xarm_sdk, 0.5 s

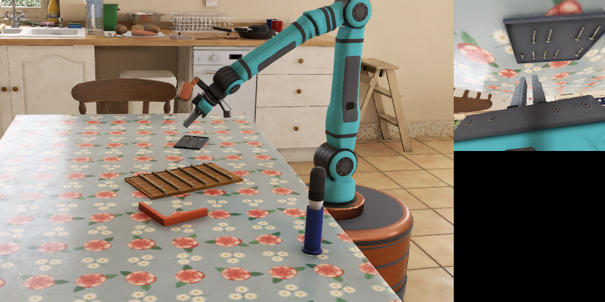R 603 -281 822, 40 -51 -76, 71 70 -10, 12. Base. Camera 1954 1412 1395, -65 -70 -30, -74 67 3
arm.set_servo_cartesian([603.3, -281.5, 822.3, -172.5, 40.2, 139.6])
arm.set_gripper_position(94)
base.move(0.0, 0.0, 0.0)

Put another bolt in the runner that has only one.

arm.set_servo_cartesian([596.2, -286.5, 821.7, -171.9, 41.9, 141.1])
base.move(-0.1, -0.1, 0.0)
